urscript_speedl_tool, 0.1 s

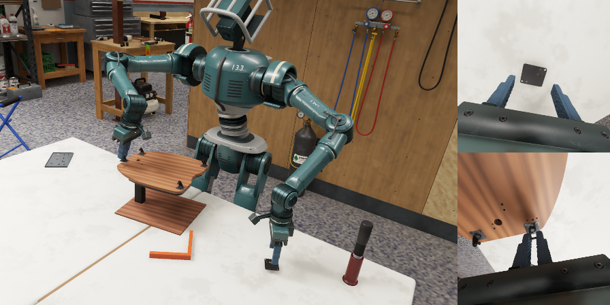R -329 583 1190, -24 97 10, -36 0 -93, 11. L 217 746 915, 0 100 0, 3 0 100, 66. Base. Camera 808, 4 41 91, 100 -10 0

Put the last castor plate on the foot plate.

speedl(in_tool([0.006, 0.003, 0.034, 0.00, 0.00, 0.00]), a=5) # right
rq_move(255) # right
speedl(in_tool([0.000, 0.000, 0.000, 0.00, 0.00, 0.00]), a=5) # left
rq_move(102) # left
set_base([0.000, 0.000, 0.00])
